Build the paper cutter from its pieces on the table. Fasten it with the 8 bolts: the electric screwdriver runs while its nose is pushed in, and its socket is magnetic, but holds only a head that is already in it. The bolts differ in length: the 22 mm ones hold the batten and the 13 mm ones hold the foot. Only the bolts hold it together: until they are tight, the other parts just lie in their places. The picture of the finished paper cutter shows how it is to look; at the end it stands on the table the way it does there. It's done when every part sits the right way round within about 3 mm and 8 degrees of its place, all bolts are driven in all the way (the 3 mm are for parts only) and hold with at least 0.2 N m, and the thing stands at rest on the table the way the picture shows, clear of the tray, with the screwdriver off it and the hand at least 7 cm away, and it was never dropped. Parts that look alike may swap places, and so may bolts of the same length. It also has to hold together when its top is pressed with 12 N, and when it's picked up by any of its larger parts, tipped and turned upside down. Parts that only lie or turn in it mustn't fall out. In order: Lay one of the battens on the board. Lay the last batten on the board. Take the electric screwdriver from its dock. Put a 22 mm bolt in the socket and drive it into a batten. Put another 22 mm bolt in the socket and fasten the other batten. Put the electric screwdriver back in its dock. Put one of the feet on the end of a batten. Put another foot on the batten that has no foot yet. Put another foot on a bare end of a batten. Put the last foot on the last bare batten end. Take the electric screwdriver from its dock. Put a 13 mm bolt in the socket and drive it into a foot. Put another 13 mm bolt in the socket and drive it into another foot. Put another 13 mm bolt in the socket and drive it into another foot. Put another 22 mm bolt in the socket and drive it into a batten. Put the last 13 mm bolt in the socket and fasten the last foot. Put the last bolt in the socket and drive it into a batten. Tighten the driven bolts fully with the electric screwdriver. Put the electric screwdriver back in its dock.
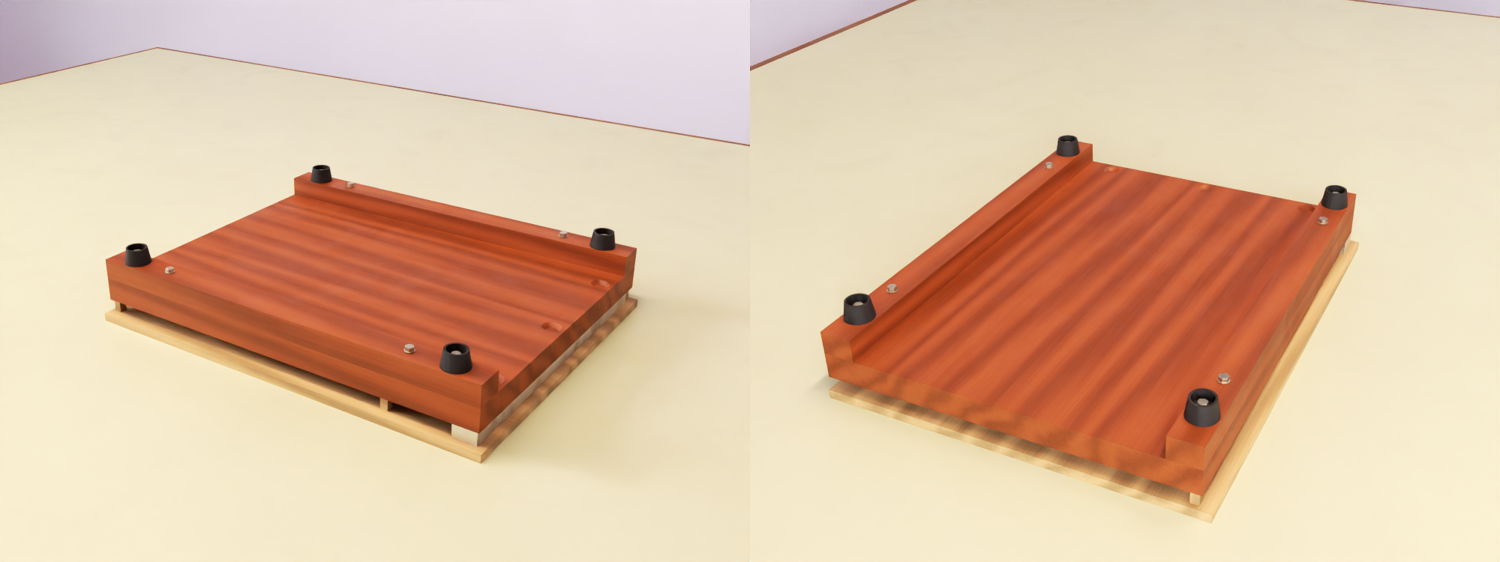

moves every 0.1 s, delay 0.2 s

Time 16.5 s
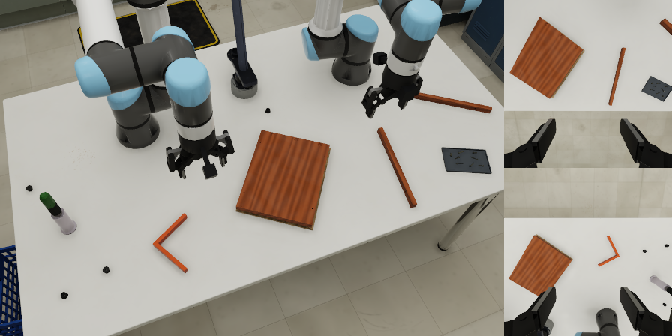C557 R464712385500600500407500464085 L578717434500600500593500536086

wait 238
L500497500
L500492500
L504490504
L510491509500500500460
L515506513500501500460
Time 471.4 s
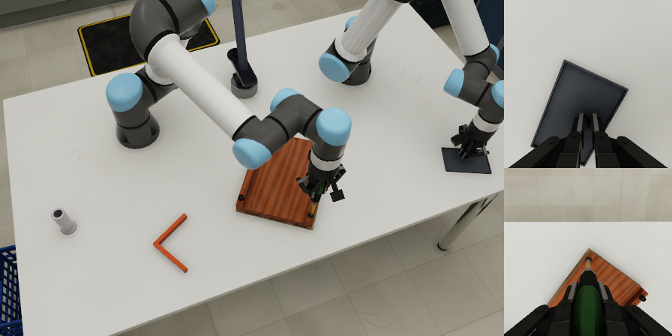C557 R537760399500600501407500464028 L670802461499600499465501594010

hold
hold
R500506500 L500500500500500500490
hold
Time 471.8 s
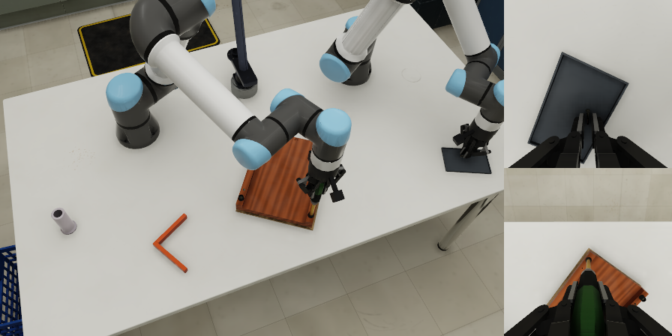C557 R537760399500600501407500464028 L672803462499600499465501594010

hold
L500501500
hold
R500506500
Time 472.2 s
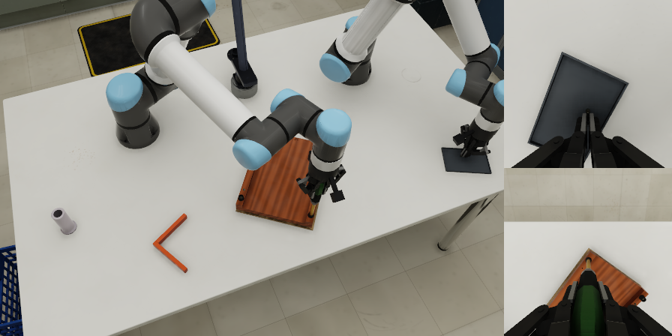C557 R537760399499600502407500464028 L672803462499600499465501594002

hold
hold
hold
hold
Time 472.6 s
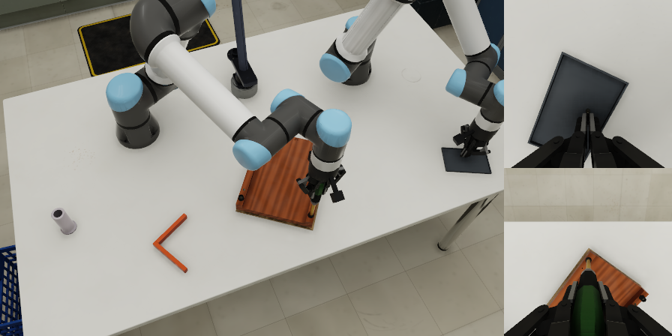C557 R537760399499600502407500464028 L672803462499600499465501594002

R500506501
hold
hold
R500506500
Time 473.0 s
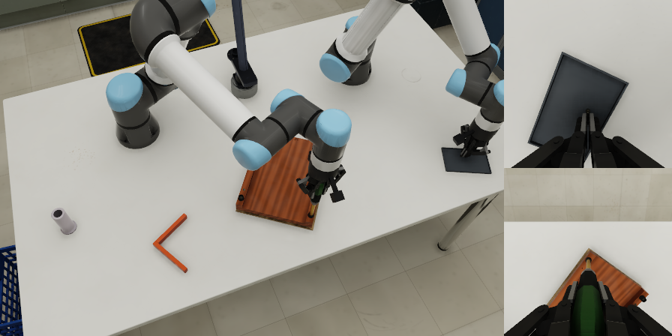C557 R537760399499600501407500464028 L672803462499600499465501594002

hold
hold
hold
R500506500
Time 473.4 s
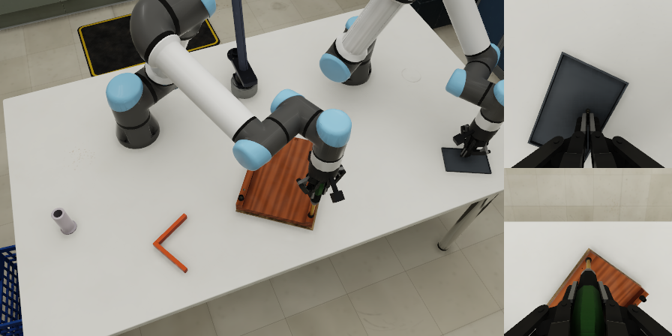C557 R537761399499600502407500464028 L672803462499600499465501594002

hold
R500506501500500500500
hold
hold
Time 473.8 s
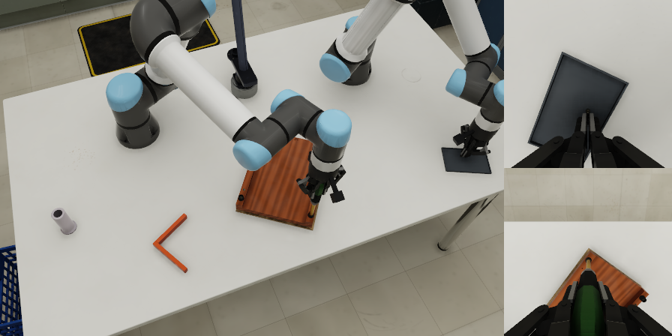C557 R537761399499600502407500464028 L672803462499600499465501594002

R500506500
hold
hold
hold
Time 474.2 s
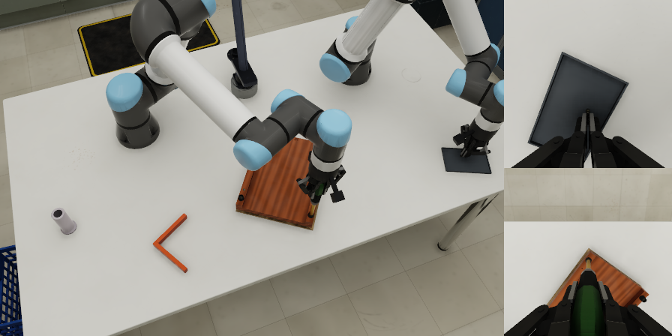C557 R537761399499600501407500464028 L672803462499600499465501594002

R500506500
hold
hold
hold
